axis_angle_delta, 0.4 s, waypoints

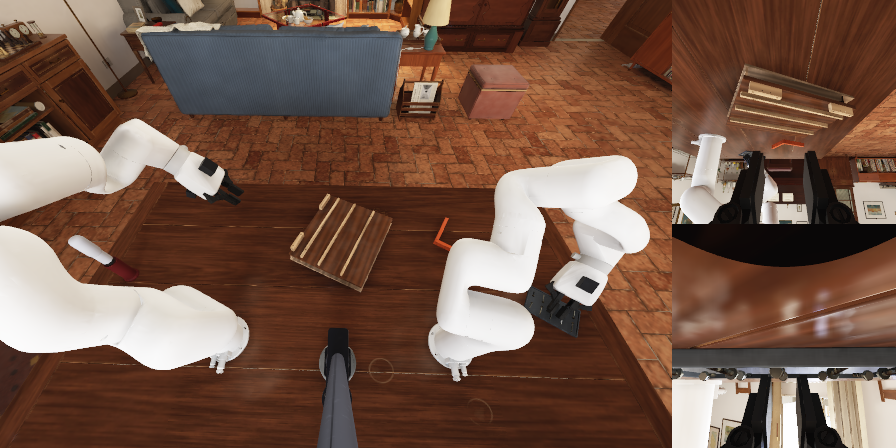R 165 -677 33, -61 46 -64, -60 -80 0, 18. L 414 328 250, 0 -64 -77, 100 0 0, 30. Camera -87 2 799, 59 2 -81, 3 -100 0

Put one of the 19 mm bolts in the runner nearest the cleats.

right position: 0.0 0.0 -0.3; rotation: -0.07 -0.07 -1.00 0.5; gripper: 1.9
left position: 0.0 0.0 0.0; rotation: 0.88 -0.04 -0.47 0.2
